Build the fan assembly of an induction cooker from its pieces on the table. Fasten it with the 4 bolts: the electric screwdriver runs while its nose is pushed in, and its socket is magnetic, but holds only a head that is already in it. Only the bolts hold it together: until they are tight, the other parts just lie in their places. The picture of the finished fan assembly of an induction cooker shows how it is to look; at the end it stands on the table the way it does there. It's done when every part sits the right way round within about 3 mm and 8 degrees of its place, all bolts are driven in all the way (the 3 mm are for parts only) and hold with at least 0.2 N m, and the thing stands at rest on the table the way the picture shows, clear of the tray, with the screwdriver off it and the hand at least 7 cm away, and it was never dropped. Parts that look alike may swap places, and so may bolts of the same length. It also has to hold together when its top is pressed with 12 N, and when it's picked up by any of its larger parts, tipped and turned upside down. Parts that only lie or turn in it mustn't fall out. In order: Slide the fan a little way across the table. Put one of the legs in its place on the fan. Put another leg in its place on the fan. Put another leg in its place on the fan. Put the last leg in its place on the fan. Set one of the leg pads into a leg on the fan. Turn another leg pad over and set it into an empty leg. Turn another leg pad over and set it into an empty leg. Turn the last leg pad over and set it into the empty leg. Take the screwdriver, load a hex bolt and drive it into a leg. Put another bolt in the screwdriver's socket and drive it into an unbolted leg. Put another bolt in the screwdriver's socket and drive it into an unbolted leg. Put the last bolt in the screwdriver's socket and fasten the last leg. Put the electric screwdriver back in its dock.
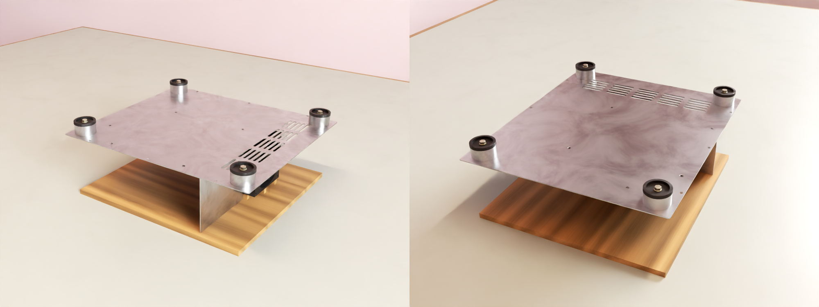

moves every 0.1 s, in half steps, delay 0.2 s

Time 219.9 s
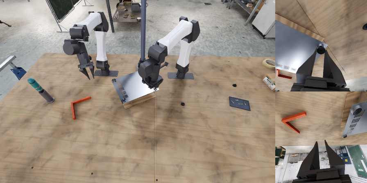C551 R425639384516583447595502532022 L522655382489599493569503428026

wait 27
L498500500
L498502500
L496504498500500500500
hold
L498504500
L498506500502500498500
L498510502
L500510502
L498510500500500500515
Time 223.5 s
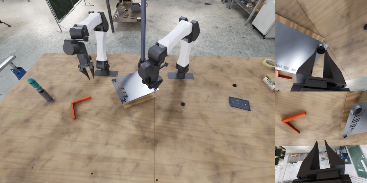C551 R425639384516583447595502532022 L522656382489599493569502428026

L500510502502500498508
L500508502
hold
hold
hold
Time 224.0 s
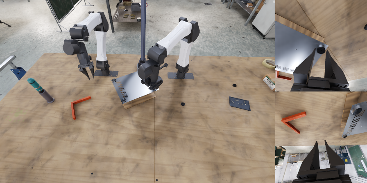C551 R425639384516583447595502532022 L521657382489599493569502428034

hold
hold
hold
hold
hold
hold
hold
hold
hold
hold
hold
hold
hold
hold
hold
hold
hold
hold
hold
hold
hold
hold
hold
hold
hold
hold
hold
hold
hold
hold
hold
hold
hold
hold
hold
hold
hold
R500498500
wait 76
R502498500500500498500 L500498500500500500500
R504500500497504494500 L502484498498498500500
R512500499495506489500 L504468496498498502500
R518500498492508483500 L503452494498496502500
R526500495492510479500 L511450491498492502500
R533498492491512473500 L525464487498488500500
R539496492490512467500 L540484482500482498500
